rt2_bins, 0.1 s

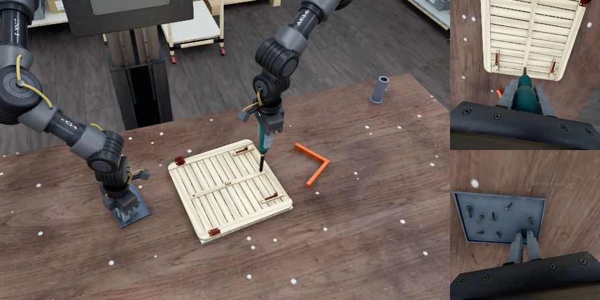R 495 -162 17, 2 -5 -100, 86 50 0, 10. L 474 285 178, 0 0 -100, -100 0 0, 34. Base. Camera 1189 -86 1007, -63 22 -74, 32 95 1

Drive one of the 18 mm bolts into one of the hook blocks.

0 128 128 128 128 128 128 232 128 128 127 128 128 128 254 128 128 128
